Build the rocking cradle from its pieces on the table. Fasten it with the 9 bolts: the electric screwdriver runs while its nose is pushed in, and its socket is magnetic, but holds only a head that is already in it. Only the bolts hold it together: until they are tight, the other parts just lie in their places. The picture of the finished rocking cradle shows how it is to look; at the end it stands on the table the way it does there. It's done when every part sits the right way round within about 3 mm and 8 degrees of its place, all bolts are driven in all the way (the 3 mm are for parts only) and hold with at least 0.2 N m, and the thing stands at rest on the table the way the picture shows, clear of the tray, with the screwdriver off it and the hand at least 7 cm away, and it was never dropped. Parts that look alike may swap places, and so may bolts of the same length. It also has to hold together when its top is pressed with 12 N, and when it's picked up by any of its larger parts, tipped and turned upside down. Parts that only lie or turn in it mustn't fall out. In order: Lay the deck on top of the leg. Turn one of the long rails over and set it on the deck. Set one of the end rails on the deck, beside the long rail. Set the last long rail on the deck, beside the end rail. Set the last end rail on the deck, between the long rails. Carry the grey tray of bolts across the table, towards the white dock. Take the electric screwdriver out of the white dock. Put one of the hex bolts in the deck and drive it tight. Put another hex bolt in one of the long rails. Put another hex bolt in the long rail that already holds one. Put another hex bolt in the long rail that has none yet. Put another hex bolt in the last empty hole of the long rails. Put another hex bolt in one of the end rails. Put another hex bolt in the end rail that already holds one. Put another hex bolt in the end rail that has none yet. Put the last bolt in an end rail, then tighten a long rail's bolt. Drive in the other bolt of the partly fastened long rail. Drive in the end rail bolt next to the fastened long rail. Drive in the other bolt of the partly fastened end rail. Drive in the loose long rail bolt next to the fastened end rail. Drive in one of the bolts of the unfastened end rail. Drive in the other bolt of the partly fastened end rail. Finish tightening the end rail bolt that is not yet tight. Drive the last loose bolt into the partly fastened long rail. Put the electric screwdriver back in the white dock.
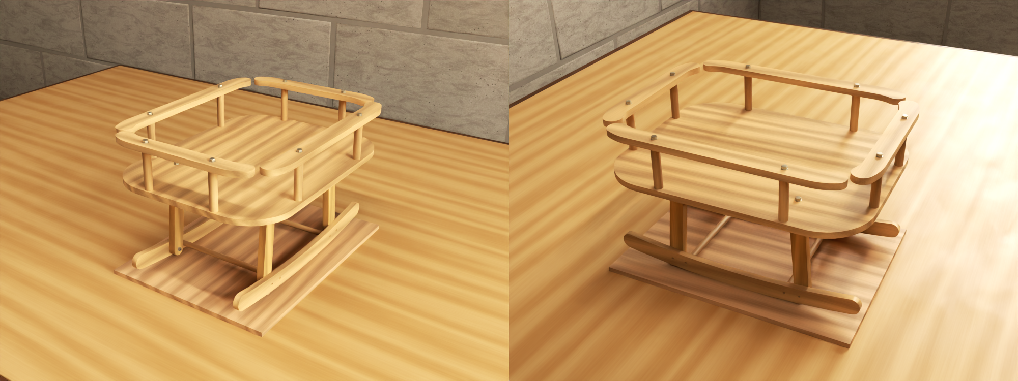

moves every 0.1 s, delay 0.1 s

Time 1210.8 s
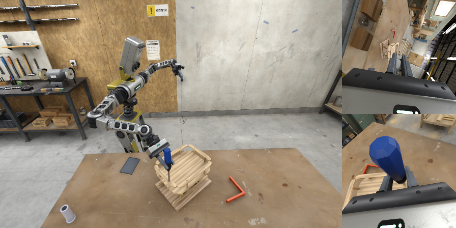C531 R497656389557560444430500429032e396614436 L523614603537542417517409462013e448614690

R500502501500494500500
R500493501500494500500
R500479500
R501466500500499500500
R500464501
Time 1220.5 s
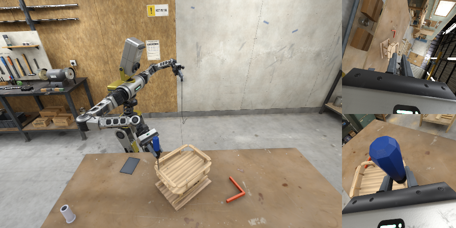C531 R482653407557561444430500429032e379621440 L523614603537542417517409461013e449616690

hold
hold
hold
hold
hold
hold
hold
hold
R500499501
hold
R501499501
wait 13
R500500500
R500501500
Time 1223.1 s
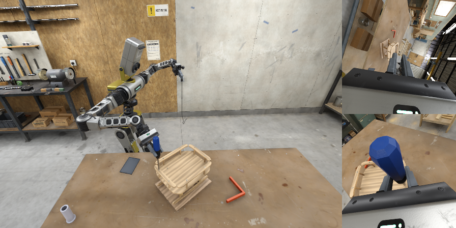C531 R483653407557561444430500429032e379621439 L523614603537542417517409461013e449616690

hold
R499500500
R499501501
hold
R500501500
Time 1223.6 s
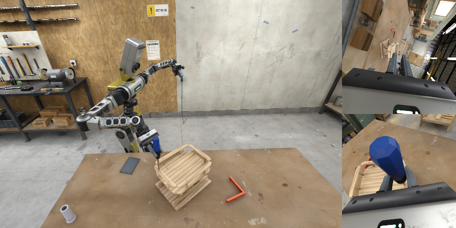C531 R482654407557560444430500429032e379621439 L523614603537542417517409462013e449616690

R499502499
hold
hold
R499499500
R498499500
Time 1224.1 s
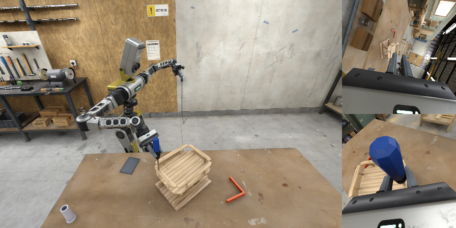C531 R482654407557561444430500429032e379621440 L523614603537542417517409461013e449616690

hold
hold
hold
hold
hold
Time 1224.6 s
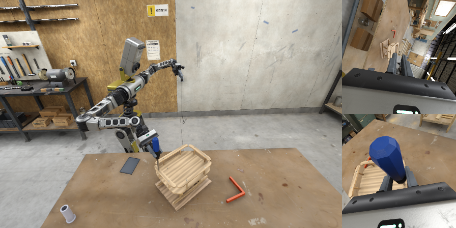C531 R482654407557560444430500429032e378621440 L523614603537542417517409461013e449616690

hold
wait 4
R500500500
hold
R499501500
R499502500
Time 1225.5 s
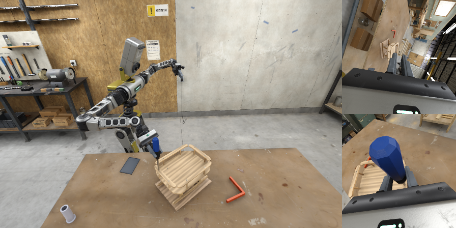C531 R482654407557560444430500429032e378621440 L523614603537542417517409462013e449616690

R499503500
hold
R500504499
hold
R499504500
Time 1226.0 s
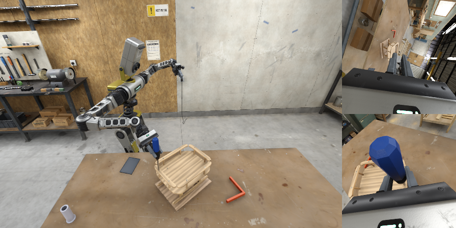C531 R482655407557560444430500428032e378621440 L523614603537542417517409462013e449616690

R498505500
R499506500
R499507499
R499507499
hold
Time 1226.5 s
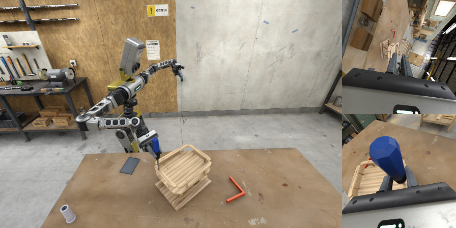C531 R482655407558559444430500428032e378621440 L523614603537542417517409462013e449616690

hold
hold
hold
hold
hold
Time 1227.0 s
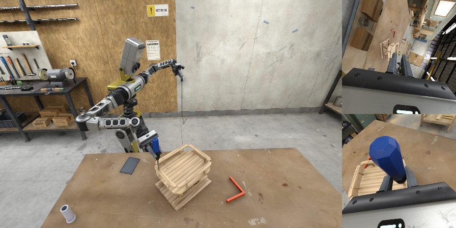C531 R482655407558559444430500428032e378621440 L523614603537542417517409462013e449616690

hold
hold
hold
R499506499
hold
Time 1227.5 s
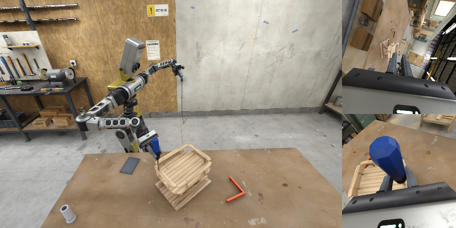C531 R482655407558560444430500428032e378621440 L523614603537542417517409462013e449616690

R500506498
R500507499
R500508499
hold
R500508499
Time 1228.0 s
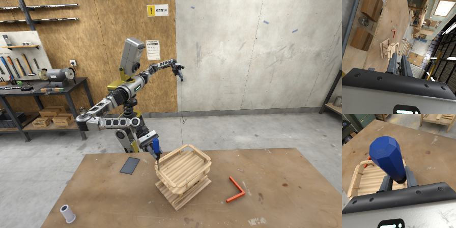C531 R482656407557560444430500428032e378621440 L523614603537542417517409462013e449616690

R500509500
hold
R500509499
hold
hold
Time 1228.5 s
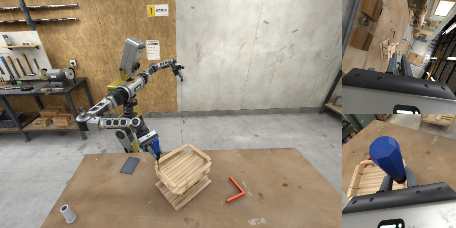C531 R482656407557559444430500428032e379621440 L523614603537542417517409462013e449616690

R500509499
hold
hold
hold
hold
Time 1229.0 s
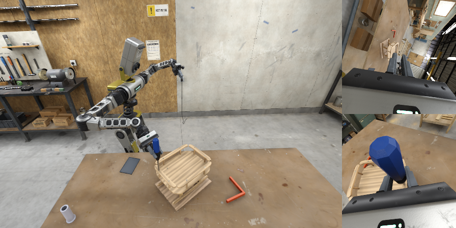C531 R482656407557560444430500428032e379621440 L523614603537542417517409462013e449616690

hold
hold
hold
hold
hold
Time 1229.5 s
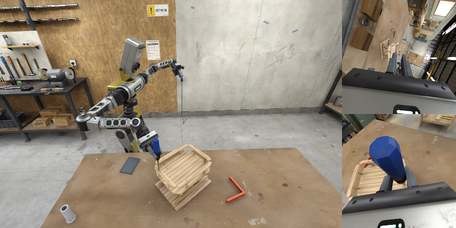C531 R482656407557560444430500428032e379621440 L523614603537542417517409462013e449616690

hold
hold
hold
hold
hold
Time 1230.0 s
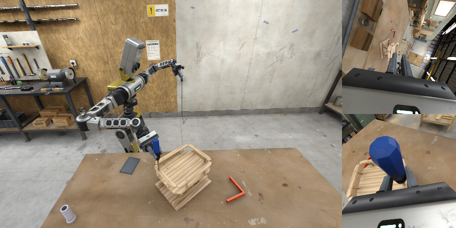C531 R482657407557560444430500428032e379621440 L523614603537542417517409462013e449616690

R500507499
hold
hold
hold
hold
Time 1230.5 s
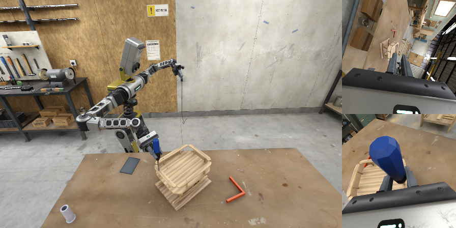C531 R482657407558560444430500428032e378621440 L523614603537542417517409462013e449616690

hold
hold
hold
hold
hold
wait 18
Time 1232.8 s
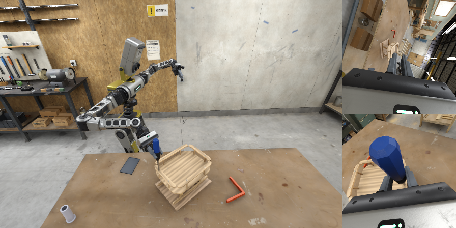C531 R482657407557560444430500428032e379621440 L523614603537542417517409462013e449616690

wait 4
R500506499501499501500
R501505500501495501500
R501499500501494501500
R501485500501496500500
R501474500
R501463500
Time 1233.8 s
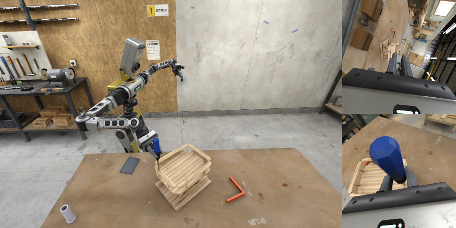C531 R482655407560561449435500424032e377621440 L523614603537542417517409461013e449616690

R502470500
R506484495499501500500
R511496487499502500500
R516500479500502500500
R520502474500503500500
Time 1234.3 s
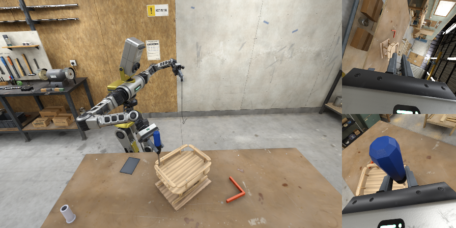C531 R485643404560561447434499425032e381620439 L523614603537542417517409461013e449616690

R523504472500503499500
R521507474500503499500
R515509480
R508510488499501500500
R503508495499501500500
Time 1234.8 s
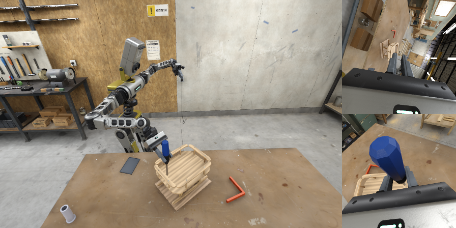C531 R496647390557561445431500428032e394616437 L523614603537542417517409461013e449616690

R500506500
hold
hold
hold
hold
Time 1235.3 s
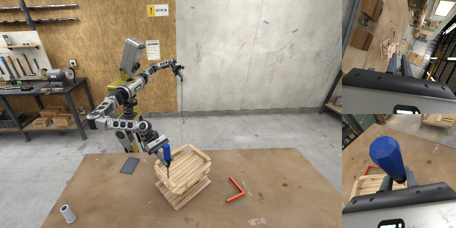C531 R497650389557561444430500429032e395616436 L523614603537542417517409461013e449616690

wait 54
R500499500
R500501500
R500504501
R499506501
R499507501
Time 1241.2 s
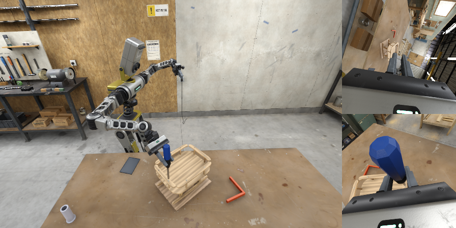C531 R497651389557561444430500429032e395617436 L523614603537542417517409461013e449616690

R499507501
R500505502
R500502501
hold
R500500500
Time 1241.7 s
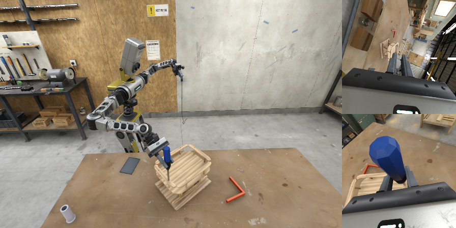C531 R497654389557561444430500429032e395617436 L523614603537542417517409461013e449616690

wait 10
R499499501
hold
R499500501
R499501500
R499501500
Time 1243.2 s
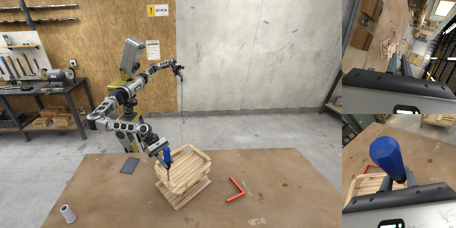C531 R496655389557561444430500429032e395617436 L523614603537542417517409461013e449616690

R500501500
hold
hold
hold
hold
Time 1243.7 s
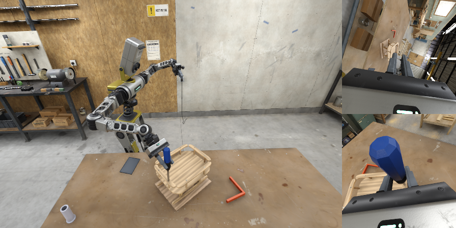C531 R496656389557561444430500429032e395617436 L523614603537542417517409461013e449616690

hold
R500499500
hold
hold
hold
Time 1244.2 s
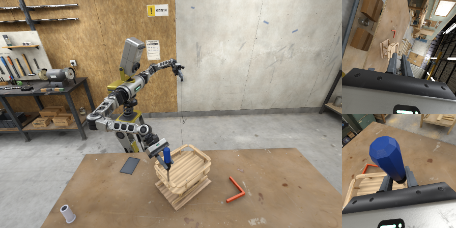C531 R497656389557561444430500429032e395617436 L523614603537542417517409461013e449616690

hold
hold
hold
hold
hold
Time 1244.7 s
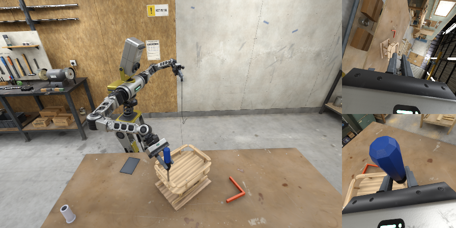C531 R497656389557561444430500429032e395617436 L523614603537542417517409461013e449616690

hold
hold
hold
hold
hold
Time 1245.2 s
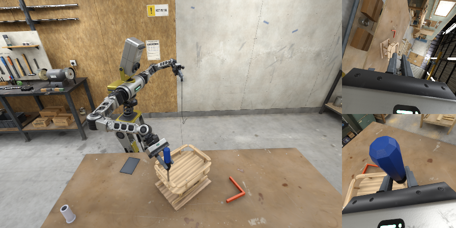C531 R497656389557561444430500429032e395617436 L523614603537542417517409461013e449616690

R499500501
R499501501
R499502501
R500503500
R501504500
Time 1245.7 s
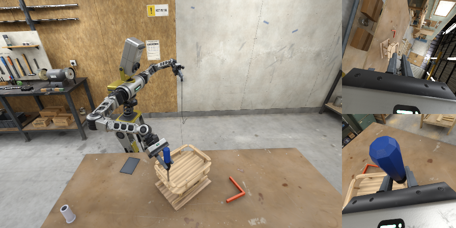C531 R496656389557560444430500429032e395617436 L523614603537542417517409462013e449616690

R501504500
R501504500
R500505500
R500505500
R500506499
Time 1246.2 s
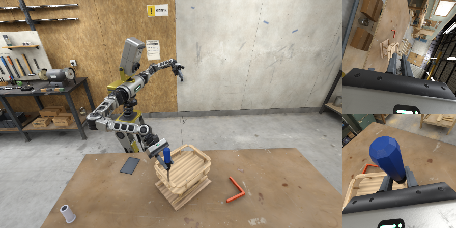C531 R496656389557560444430499429032e395617436 L523614603537542417517409462013e449616690

R500507499
hold
R501506499
hold
hold
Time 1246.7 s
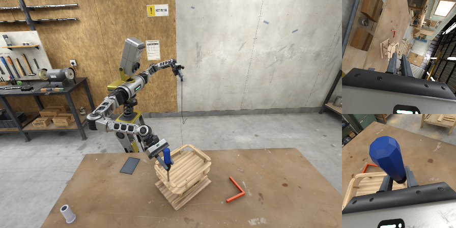C531 R496657389557560444431499428032e395617436 L523614603537542417517409462013e449616690

hold
hold
hold
hold
hold
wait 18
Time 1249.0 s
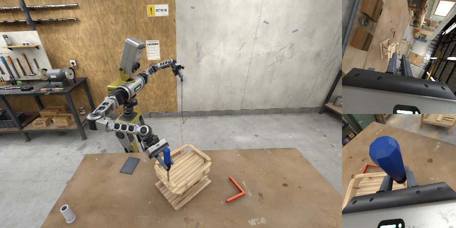C531 R496657389557560444430499429032e395617436 L523614603537542417517409462013e449616690

hold
hold
hold
hold
hold
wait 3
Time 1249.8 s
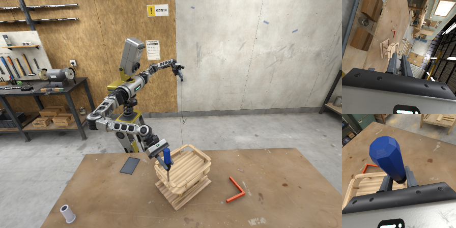C531 R496657389557560444430499429032e395617436 L523614603537542417517409462013e449616690

hold
hold
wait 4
R500505500501498500500
R501504500501494500500
R501495500501494500500
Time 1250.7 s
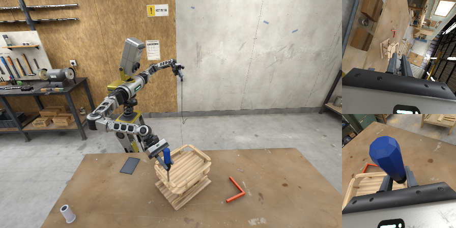C531 R497657389558560445432500427032e395618436 L523614603537542417517409462013e449616690

R500481500
R501469500500499500500e499493500
R501461501 Le500500500
R504473500e506493500
R510490499 Le501502500
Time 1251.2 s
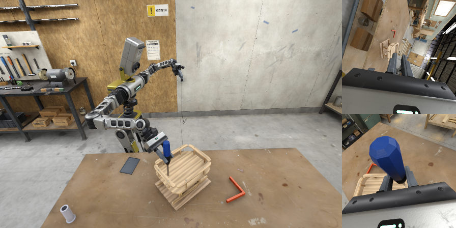C531 R497644389560561448435500424032e394616437 L523614603537542417517409462013e448615690

R521498499500501499500e520492500
R530501500500502500500 Le501502500
R536500500499502500500e538489504
R537504500499503500500
R532504500499504499500
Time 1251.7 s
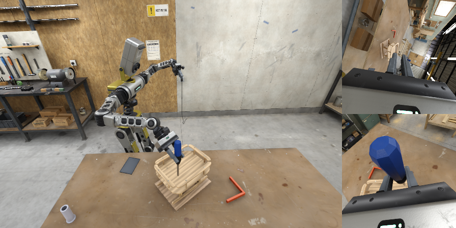C531 R512644388559561447433499426032e408612437 L523614603537542417517409461013e449616690

R522510501500503500500
R512510501500502499500
R504509501
R500506501
hold
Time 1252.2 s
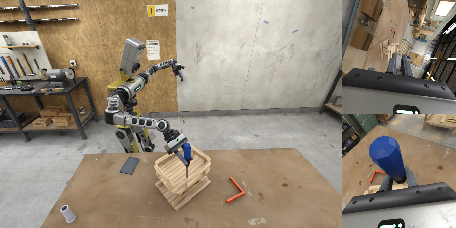C531 R520649388557560444430500429032e420611439 L523614603537542417517409461013e449617690

hold
hold
hold
hold
hold
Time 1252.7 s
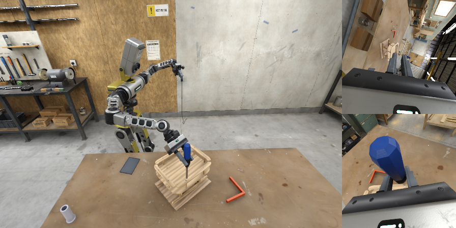C531 R520649388557560444430500428032e420612439 L523614603537542417517409461013e449617690

hold
hold
hold
hold
hold
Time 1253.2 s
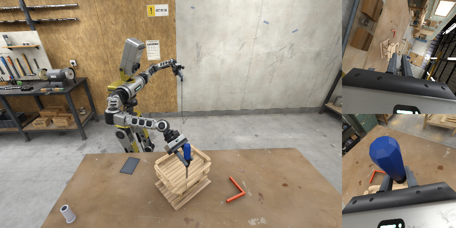C531 R520649388557560444430500428032e420612439 L523614603537542417517409461013e449617690

hold
hold
hold
hold
hold
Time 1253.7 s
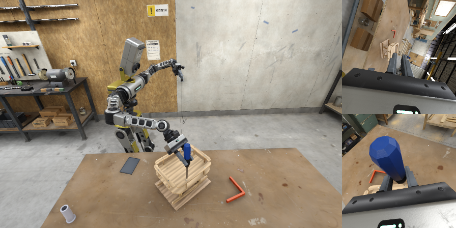C531 R520649388557560444430500428032e420612439 L523614603537542417517409461013e449617690

hold
hold
hold
hold
hold
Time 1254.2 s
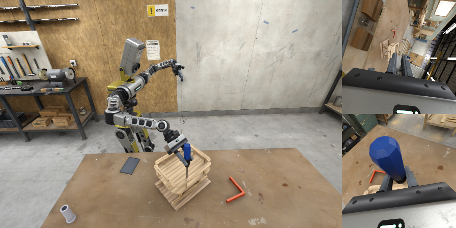C531 R520649388557560444430500428032e420612439 L523614603537542417517409461013e449617690

hold
hold
hold
hold
hold
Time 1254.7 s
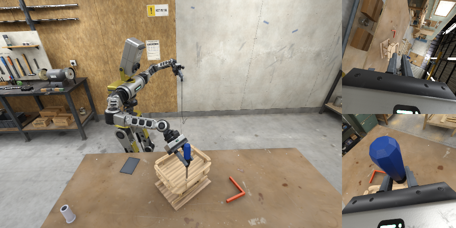C531 R520649388557560444430500428032e420612439 L523614603537542417517409461013e449617690

hold
hold
hold
hold
hold
